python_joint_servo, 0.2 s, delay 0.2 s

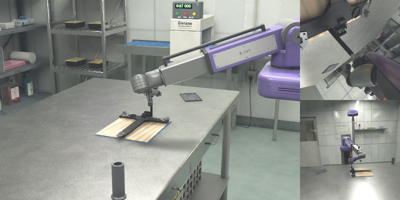R joints -22 72 171 -66 -100 9, 605 22 143, -52 -85 -11, 81 -44 -38, 0, tips 36 65 101, 19 32 74, 5 29 74, -8 25 70, -21 27 70. Torso joints 685. Base. Camera -70 1789 652, 37 -89 -28, -92 -38 -1
arm.servo_j([-0.393, 1.252, 0.171, -1.159, -1.742, 0.161])
arm.gripper.move(0.000)
arm.move_thumb(0.036, 0.065, 0.101)
arm.move_index(0.019, 0.032, 0.074)
arm.move_middle(0.005, 0.029, 0.074)
arm.move_ring(-0.008, 0.025, 0.070)
arm.move_little(-0.021, 0.027, 0.070)
torso.move(0.685)
base.move(0.000, 0.000, 0.000)

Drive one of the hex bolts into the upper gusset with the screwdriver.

arm.servo_j([-0.400, 1.250, 0.169, -1.160, -1.749, 0.167])
arm.move_thumb(0.034, 0.067, 0.100)
arm.move_index(0.020, 0.031, 0.070)
arm.move_middle(0.005, 0.028, 0.074)
arm.move_ring(-0.008, 0.028, 0.052)
arm.move_little(-0.017, 0.028, 0.051)
